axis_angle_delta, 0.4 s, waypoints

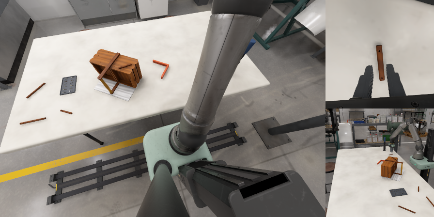R 357 -283 58, 0 1 -100, -31 95 1, 21. Base. Camera -10 134 631, 39 -11 -91, -28 -96 0

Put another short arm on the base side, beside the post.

position: 0.8 0.3 -4.4
